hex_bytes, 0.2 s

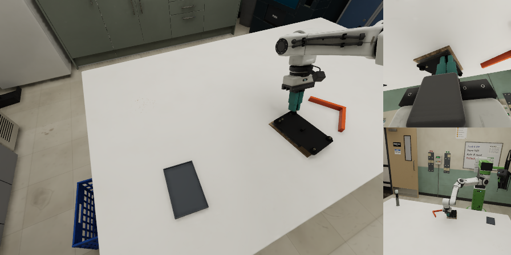R 391 461 459, 12 91 -40, 96 0 29, 6. Base. Head -25 52. Camera 505, 0 79 62, 100 0 0

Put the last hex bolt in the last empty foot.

8097FC80D800800800F58800800800800800
